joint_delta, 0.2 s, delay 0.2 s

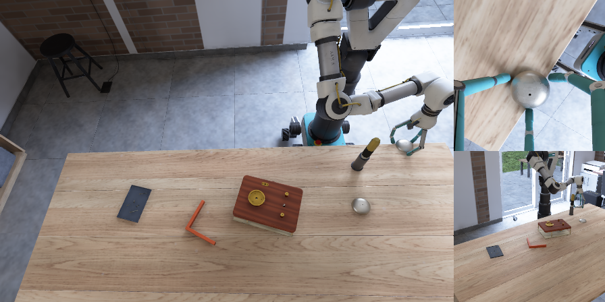R joints 51 -1 -98 106 43 -97 -73, 335 205 766, 13 0 -99, -99 0 -13, 74, tips 0 -44 200, 38 22 199, -38 21 200. Torso joints 396. Base. Camera 936 -462 1808, -49 -9 -86, -2 100 -9

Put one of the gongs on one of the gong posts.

R499500498496498504499485t500506499i492495499m508496499 B500500500
